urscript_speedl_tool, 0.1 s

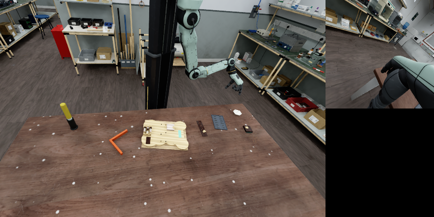R 716 744 1105, 0 100 -2, 74 -1 -68, 79, tips 19 -11 148, 19 120 150, 8 52 90, -14 48 80. Base. Camera 1592, 6 68 73, 100 -9 0

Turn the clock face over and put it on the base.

speedl(in_tool([-0.090, 0.074, 0.003, -0.17, -0.38, -0.49]), a=5)
rq_move(112)
set_thumb([-0.005, 0.036, 0.004])
set_index([-0.005, -0.038, -0.002])
set_middle([0.000, 0.000, 0.000])
set_ring([0.000, 0.000, 0.000])
set_base([0.000, 0.000, 0.00])
